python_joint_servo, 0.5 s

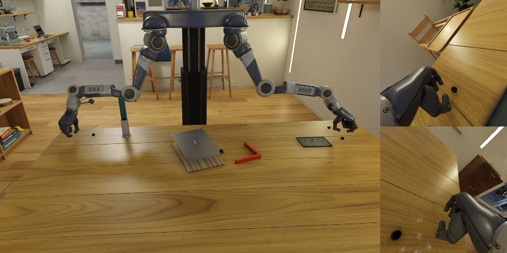R joints 70 34 28 57 24 -82 -84, 250 -663 29, 5 -1 -100, 98 -21 5, 15, tips 17 26 106, 17 67 108, 7 44 74, -10 40 66, -21 39 60. L joints 56 42 30 46 -9 -45 -17, 318 759 31, 1 5 -100, -42 -90 -5, 14, tips 17 -27 107, 17 -68 107, 6 -43 74, -10 -40 66, -22 -39 59. Torso joints 620. Base. Camera 1495 -88 677, -90 3 -44, 4 100 -2
right.servo_j([1.214, 0.598, 0.482, 0.991, 0.426, -1.434, -1.465])
right.gripper.move(0.015)
right.move_thumb(0.017, 0.026, 0.106)
right.move_index(0.017, 0.067, 0.108)
right.move_middle(0.007, 0.044, 0.074)
right.move_ring(-0.010, 0.040, 0.066)
right.move_little(-0.021, 0.039, 0.060)
left.servo_j([0.973, 0.725, 0.531, 0.809, -0.154, -0.794, -0.303])
left.gripper.move(0.014)
left.move_thumb(0.017, -0.027, 0.107)
left.move_index(0.017, -0.068, 0.107)
left.move_middle(0.006, -0.043, 0.074)
left.move_ring(-0.010, -0.040, 0.066)
left.move_little(-0.022, -0.039, 0.059)
torso.move(0.620)
base.move(0.000, 0.000, 0.000)

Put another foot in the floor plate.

right.servo_j([1.199, 0.460, 0.506, 1.152, 0.475, -1.482, -1.484])
right.gripper.move(0.014)
right.move_thumb(0.017, 0.026, 0.105)
right.move_index(0.017, 0.068, 0.107)
right.move_little(-0.021, 0.039, 0.059)
left.move_little(-0.021, -0.039, 0.059)
